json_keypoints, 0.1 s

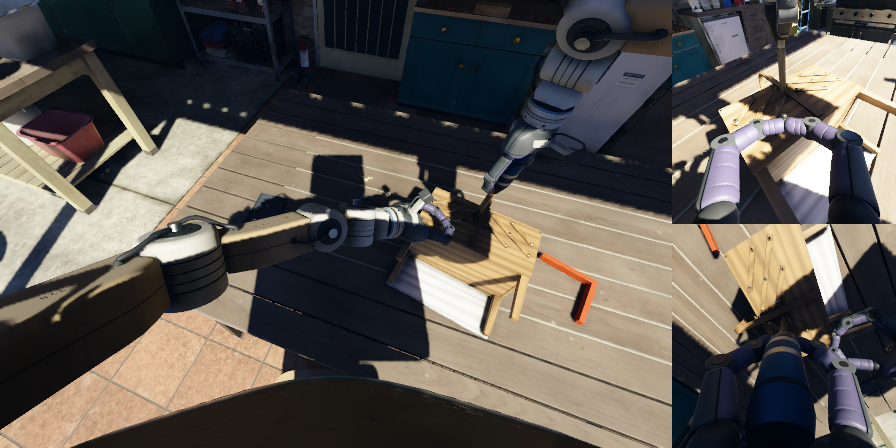R 475 -325 268, -1 -1 -100, -50 86 0, 22, tips 0 -20 145, 0 18 145. L 444 -240 190, 32 -87 -38, -94 -34 0, 0, tips 0 7 130, 0 -5 131. Base. Head 0 55. Camera 90 -2 683, 57 0 -82, 0 -100 0
{"right": {"points": [476.5, -323.8, 388.1, 485.6, -343.4, 268.2, 464.3, -306.8, 268.1], "thumb": [0.0, -20.5, 145.0], "index": [0.0, 18.4, 145.5]}, "left": {"points": [406.5, -135.9, 234.9, 435.0, -243.7, 189.5, 453.8, -236.9, 189.5], "thumb": [0.0, 7.1, 129.9], "index": [0.0, -5.5, 130.7]}, "base": [0.0, 0.0, 0.000], "head": [0.000, 0.959]}

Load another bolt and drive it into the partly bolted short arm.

{"right": {"points": [476.5, -323.7, 385.8, 481.4, -337.0, 265.8, 467.6, -313.2, 265.7], "thumb": [0.0, 1.2, 135.2], "index": [0.0, -10.6, 131.5]}, "left": {"points": [406.6, -136.0, 234.9, 434.9, -243.8, 189.5, 453.7, -237.0, 189.5], "thumb": [0.0, 3.1, 126.9], "index": [0.0, -0.9, 128.5]}}
